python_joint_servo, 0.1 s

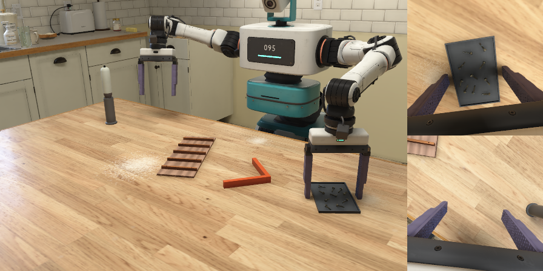R joints 136 73 -121 116 -76 83 13, 424 -328 889, 21 11 -97, 46 -89 0, 117. L joints 104 44 -122 50 -67 80 37, 576 455 774, 0 0 -100, 58 -81 0, 114. Torso joints 205. Base. Camera 1455 799 1275, -71 -62 -35, -65 76 -3
right.servo_j([2.376, 1.277, -2.114, 2.025, -1.327, 1.454, 0.228])
right.gripper.move(0.117)
left.servo_j([1.818, 0.765, -2.133, 0.873, -1.173, 1.402, 0.639])
left.gripper.move(0.114)
torso.move(0.205)
base.move(0.000, 0.000, 0.000)

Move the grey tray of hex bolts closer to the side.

left.servo_j([1.816, 0.765, -2.133, 0.872, -1.173, 1.400, 0.639])
left.gripper.move(0.088)
